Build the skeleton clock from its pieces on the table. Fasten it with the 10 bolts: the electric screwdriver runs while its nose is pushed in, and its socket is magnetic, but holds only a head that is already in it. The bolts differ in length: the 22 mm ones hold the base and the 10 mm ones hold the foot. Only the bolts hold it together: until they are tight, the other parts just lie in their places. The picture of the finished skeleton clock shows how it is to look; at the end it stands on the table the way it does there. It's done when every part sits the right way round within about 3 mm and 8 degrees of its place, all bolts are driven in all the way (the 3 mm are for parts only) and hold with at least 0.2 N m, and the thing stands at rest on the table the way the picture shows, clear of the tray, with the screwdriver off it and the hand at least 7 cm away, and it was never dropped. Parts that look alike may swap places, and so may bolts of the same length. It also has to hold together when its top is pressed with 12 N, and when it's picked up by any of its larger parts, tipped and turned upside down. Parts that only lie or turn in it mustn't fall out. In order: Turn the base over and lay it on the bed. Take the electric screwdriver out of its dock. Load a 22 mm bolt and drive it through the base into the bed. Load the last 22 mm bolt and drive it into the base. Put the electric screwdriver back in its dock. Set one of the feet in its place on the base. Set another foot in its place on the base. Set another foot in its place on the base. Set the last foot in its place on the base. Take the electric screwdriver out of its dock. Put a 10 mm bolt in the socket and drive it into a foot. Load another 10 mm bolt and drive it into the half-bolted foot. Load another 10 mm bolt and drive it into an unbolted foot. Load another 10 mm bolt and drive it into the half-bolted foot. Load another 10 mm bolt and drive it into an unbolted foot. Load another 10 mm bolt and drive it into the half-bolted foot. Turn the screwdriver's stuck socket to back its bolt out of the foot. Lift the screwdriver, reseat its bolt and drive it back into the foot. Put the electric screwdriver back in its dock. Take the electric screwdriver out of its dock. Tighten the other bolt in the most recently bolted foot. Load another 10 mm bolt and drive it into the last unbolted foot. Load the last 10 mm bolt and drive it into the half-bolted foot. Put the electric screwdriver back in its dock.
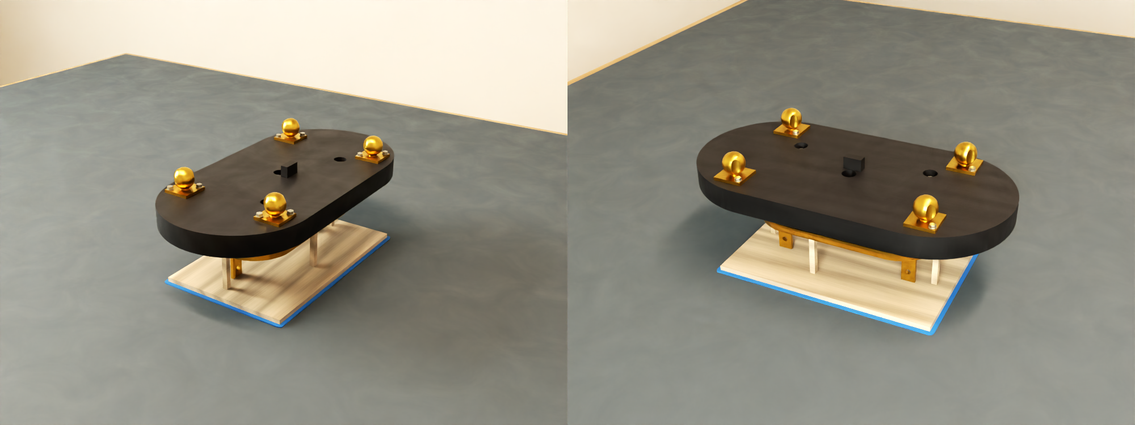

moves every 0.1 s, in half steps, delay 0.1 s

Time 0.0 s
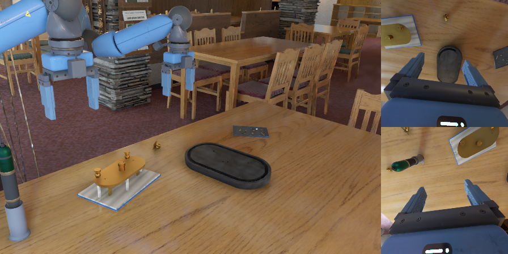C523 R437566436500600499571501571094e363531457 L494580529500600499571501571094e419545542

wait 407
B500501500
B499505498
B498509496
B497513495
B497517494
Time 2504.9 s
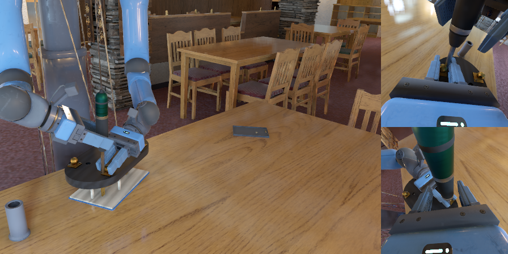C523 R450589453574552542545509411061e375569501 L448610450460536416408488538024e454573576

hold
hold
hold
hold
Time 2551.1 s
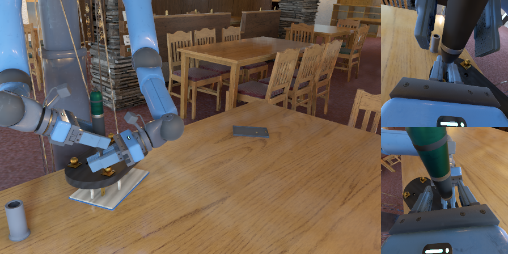C523 R449589453578546543545506411061e373570502 L439607449413533463459493591014e466559542

L501498494498480500500
L501498494498482500500
L501500496500482502500
L501500494500480500500
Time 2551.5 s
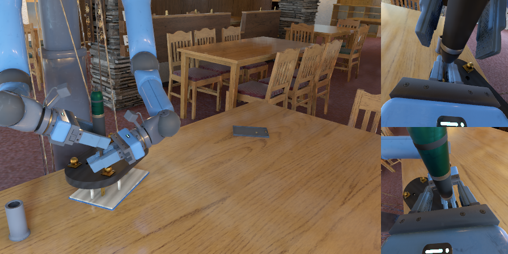C523 R449589453578546543545506411061e373570502 L440606448419533451446493584014e464564549

L501500494498480500500
L501500494498480500500
L501500496498480500500
L503500495500482500500
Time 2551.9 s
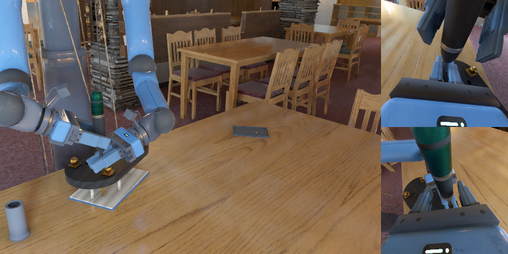C523 R449589453578546543545506411061e373570502 L440606447427533440434493575014e461567556

L501500496500480500500
L501500496500480500500
L503500495500482500500
L503500495500482502500
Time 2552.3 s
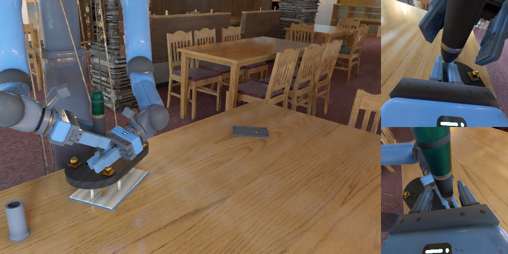C523 R449589453578546543545506411061e373570502 L441606447437534430424493565014e458570563

L503500495498480502500
L503502495498480500500
L503502495500480500500
L503502495500480500500
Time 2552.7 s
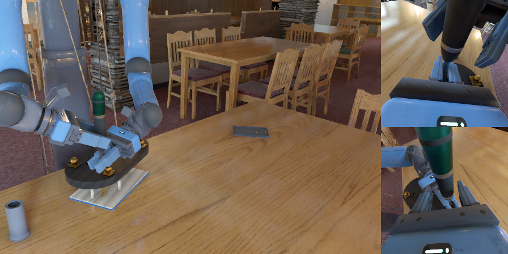C523 R449589453578546543545506411061e373570502 L442606446447533422416492553014e456571568

L503502495498482498500
L503502495498488500500
L501502496500494500500
hold
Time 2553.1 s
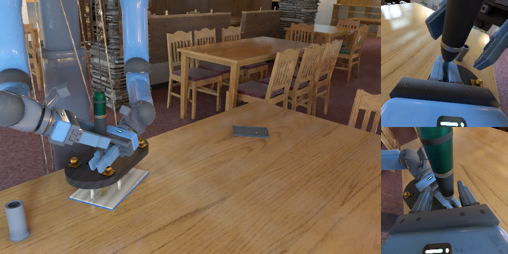C523 R449589453578546543545506411061e373570502 L443606446458533416410492542014e454572572

hold
hold
hold
R500500498
